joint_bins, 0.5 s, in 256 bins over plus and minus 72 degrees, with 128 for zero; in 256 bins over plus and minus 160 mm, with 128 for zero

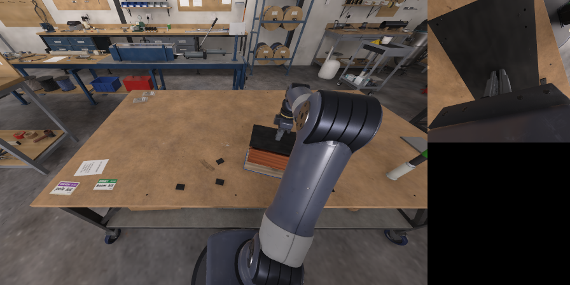R joints 19 34 68 0 79 -91, 530 -162 221, -1 0 -100, -95 31 2, 7. Torso joints 430. Base. Head 0 45. Camera 22 153 698, 70 0 -71, 0 -100 0

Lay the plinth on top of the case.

128 129 130 128 125 128 1 128 128 128 128 128 128
